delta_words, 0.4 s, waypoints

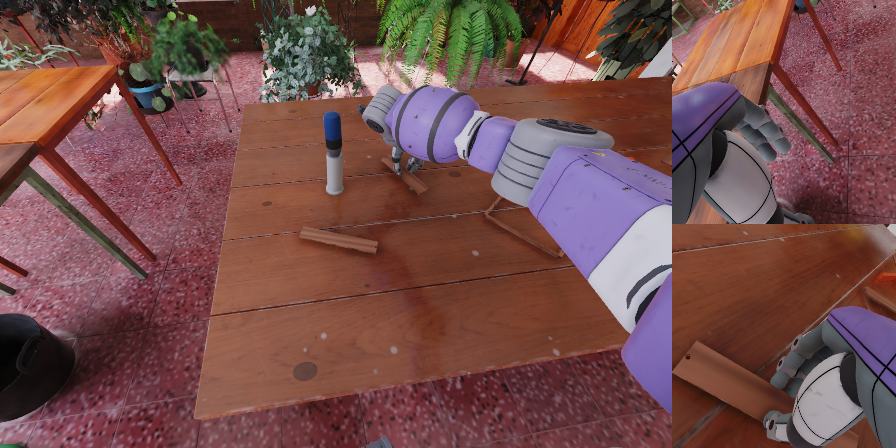R 182 448 563, 0 100 1, 89 -1 46, 19, tips 15 32 123, 23 67 125, 6 67 124, -11 44 55. L -589 236 303, 2 100 0, 63 -1 -77, 58, tips 15 -10 124, 21 -83 125, 4 -83 125, -13 -84 122. Base. Head -23 50. Camera 480, 0 77 64, 100 0 0

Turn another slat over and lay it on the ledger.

R up 22 close 16t501509498i500495499m500495498r500500500 L right 0 open 1t500500500i500500500m500500500r500500500 B500500500
